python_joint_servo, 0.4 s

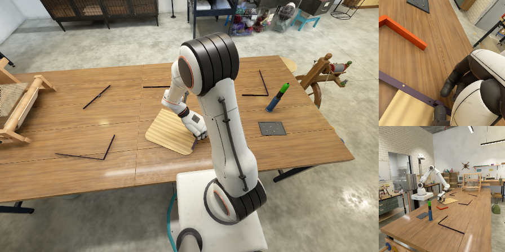R joints -22 32 117 -47 78 141, 436 37 18, 0 -5 -100, -54 -84 4, 8, tips 24 46 154, 25 87 157, 9 62 105, -14 57 94, -30 56 85. Torso joints 497. Base. Camera 10 149 789, 53 -6 -85, -12 -99 0
arm.servo_j([-0.381, 0.558, 2.049, -0.814, 1.361, 2.455])
arm.gripper.move(0.008)
arm.move_thumb(0.024, 0.046, 0.154)
arm.move_index(0.025, 0.087, 0.157)
arm.move_middle(0.009, 0.062, 0.105)
arm.move_ring(-0.014, 0.057, 0.094)
arm.move_little(-0.030, 0.056, 0.085)
torso.move(0.497)
base.move(0.000, 0.000, 0.000)

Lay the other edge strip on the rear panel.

arm.servo_j([-0.389, 0.530, 1.998, -0.825, 1.456, 2.392])
arm.gripper.move(0.009)
arm.move_thumb(0.024, 0.045, 0.154)
arm.move_index(0.024, 0.088, 0.157)
